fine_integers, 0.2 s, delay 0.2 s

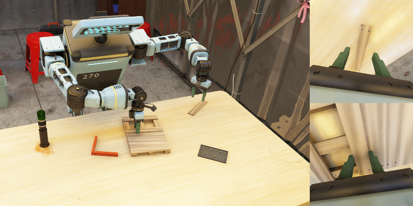R 449 104 40, 8 -1 -100, 98 -20 8, 38. L 345 543 101, 0 -1 -100, -84 -54 0, 58. Base. Camera 1783 -512 1150, -74 40 -54, 42 90 9
44899,10391,3956,23861,19454,823,3757,34474,54339,10083,27514,-15071,79,5757,0,0,0

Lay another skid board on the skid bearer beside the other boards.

44892,10387,3956,23865,19455,819,5257,34472,54338,10084,27513,-15073,79,5757,3,-4,0
